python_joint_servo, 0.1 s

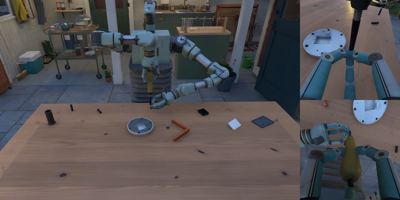R joints 111 15 -92 103 -104 108 -22, 419 -5 1022, -2 0 -100, -26 -97 0, 23, tips 0 -19 145, 18 10 145, -16 9 145. L joints 53 49 -87 122 -144 13 -40, 419 7 838, 30 -90 -32, -71 -44 55, 0, tips 0 5 143, 4 -1 143, -5 -3 144. Torso joints 304. Base. Camera 1535 1 1545, -86 -1 -51, 0 100 -1
right.servo_j([1.932, 0.264, -1.603, 1.802, -1.811, 1.889, -0.381])
right.gripper.move(0.023)
right.move_thumb(0.000, -0.019, 0.145)
right.move_index(0.018, 0.010, 0.145)
right.move_middle(-0.016, 0.009, 0.145)
left.servo_j([0.928, 0.863, -1.525, 2.135, -2.514, 0.220, -0.700])
left.gripper.move(0.000)
left.move_thumb(0.000, 0.005, 0.143)
left.move_index(0.004, -0.001, 0.143)
left.move_middle(-0.005, -0.003, 0.144)
torso.move(0.304)
base.move(0.000, 0.000, 0.000)

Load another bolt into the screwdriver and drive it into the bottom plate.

right.servo_j([1.938, 0.264, -1.600, 1.799, -1.807, 1.894, -0.383])
right.gripper.move(0.008)
right.move_thumb(0.003, 0.009, 0.128)
right.move_index(-0.014, -0.013, 0.118)
right.move_middle(0.010, -0.005, 0.127)
left.servo_j([0.927, 0.863, -1.526, 2.135, -2.514, 0.221, -0.700])
left.gripper.move(0.034)
left.move_thumb(0.000, -0.017, 0.126)
left.move_index(-0.025, 0.014, 0.114)
left.move_middle(0.025, 0.015, 0.115)
